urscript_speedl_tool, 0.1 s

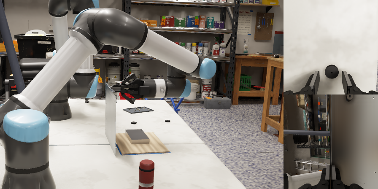R -88 255 1388, -98 0 -22, 0 100 0, 1. L -314 445 2131, 0 100 0, -5 0 100, 40. Camera 485, 1 19 98, 100 -4 0

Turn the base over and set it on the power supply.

speedl(in_tool([-0.001, 0.011, 0.001, 0.00, 0.00, 0.00]), a=5) # right
rq_move(255) # right
speedl(in_tool([0.000, 0.000, 0.000, 0.00, 0.00, 0.00]), a=5) # left
rq_move(135) # left
